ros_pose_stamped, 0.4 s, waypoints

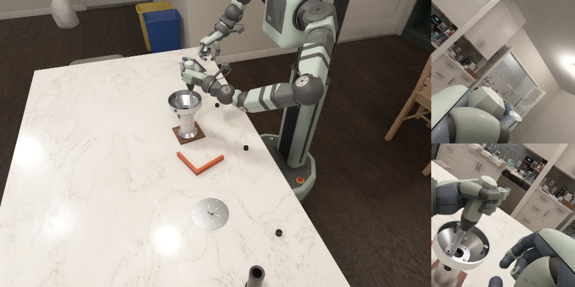R 424 56 1036, 17 32 -93, 99 -4 16, 6, tips 15 26 90, 15 53 91, 5 37 62, -8 34 55. L 523 92 1077, 3 -98 21, -99 -6 -15, 0, tips 31 -51 87, 17 -30 65, 5 -27 62, -7 -24 58. Base. Camera 732 1052 1613, -23 -68 -70, -95 32 -1
right_pose: {position: {x: 0.4238, y: 0.0563, z: 1.0357}, orientation: {x: -0.699, y: -0.692, z: -0.174, w: 0.056}}
right_gripper: {position: 0.0058}
right_thumb: {thumb_x: 0.0147, thumb_y: 0.0261, thumb_z: 0.0901}
right_index: {index_x: 0.0149, index_y: 0.0526, index_z: 0.0914}
right_middle: {middle_x: 0.0054, middle_y: 0.0365, middle_z: 0.0619}
right_ring: {ring_x: -0.0082, ring_y: 0.0340, ring_z: 0.0550}
left_pose: {position: {x: 0.5227, y: 0.0922, z: 1.0768}, orientation: {x: 0.416, y: -0.470, z: 0.598, w: 0.498}}
left_gripper: {position: 0.0000}
left_thumb: {thumb_x: 0.0309, thumb_y: -0.0515, thumb_z: 0.0871}
left_index: {index_x: 0.0166, index_y: -0.0304, index_z: 0.0650}
left_middle: {middle_x: 0.0046, middle_y: -0.0271, middle_z: 0.0616}
left_ring: {ring_x: -0.0073, ring_y: -0.0240, ring_z: 0.0579}
base: {forward: 0.0000, left: 0.0000, turn_left: 0.000}

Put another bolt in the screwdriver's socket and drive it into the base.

right_pose: {position: {x: 0.4242, y: 0.0564, z: 1.0354}, orientation: {x: -0.699, y: -0.692, z: -0.174, w: 0.056}}
right_gripper: {position: 0.0056}
right_thumb: {thumb_x: 0.0148, thumb_y: 0.0269, thumb_z: 0.0901}
right_index: {index_x: 0.0147, index_y: 0.0517, index_z: 0.0912}
right_middle: {middle_x: 0.0053, middle_y: 0.0368, middle_z: 0.0621}
right_ring: {ring_x: -0.0082, ring_y: 0.0340, ring_z: 0.0545}
left_pose: {position: {x: 0.5228, y: 0.0917, z: 1.0701}, orientation: {x: 0.418, y: -0.470, z: 0.596, w: 0.499}}
left_thumb: {thumb_x: 0.0284, thumb_y: -0.0611, thumb_z: 0.0816}
left_index: {index_x: 0.0173, index_y: -0.0364, index_z: 0.0426}
left_middle: {middle_x: 0.0049, middle_y: -0.0369, middle_z: 0.0461}
left_ring: {ring_x: -0.0082, ring_y: -0.0348, ring_z: 0.0417}
base: {forward: -0.0001, left: 0.0000, turn_left: 0.000}
